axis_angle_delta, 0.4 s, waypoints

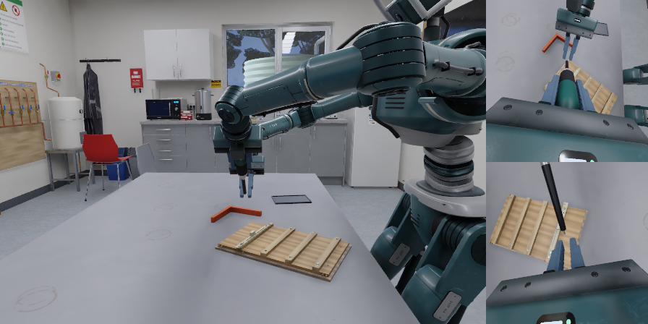R 517 -30 126, 0 62 -79, 100 0 0, 13. L 519 106 247, -1 -70 -72, -100 0 1, 30. Base. Camera 451 899 404, 8 -98 -19, -100 -8 -1

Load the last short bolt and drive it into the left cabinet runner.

right position: 0.0 -4.2 0.0; rotation: -0.63 -0.46 0.63 0.1
left position: -0.3 0.1 0.0; rotation: 1.00 0.01 0.00 18.0; gripper: 0.0
base: 0.0 0.0 0.0
